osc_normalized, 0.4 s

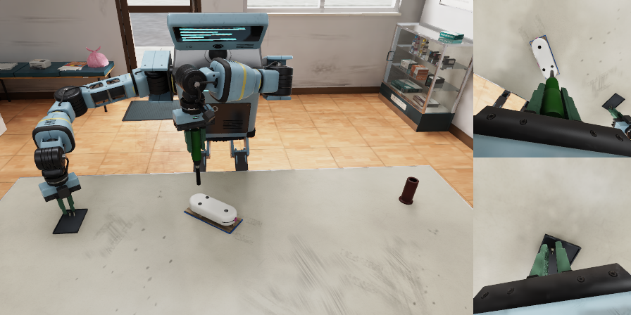R 504 -532 24, 0 0 -100, -59 81 0, 15. L 536 -75 279, 1 1 -100, 34 -94 0, 30. Camera 1402 -4 785, -84 5 -54, 6 100 0

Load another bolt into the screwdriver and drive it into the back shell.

[0.009, 0.000, -0.036, 0.000, 0.000, 0.000, 0.73, 0.000, 0.000, 0.000, 0.000, 0.000, 0.000, 1.00]
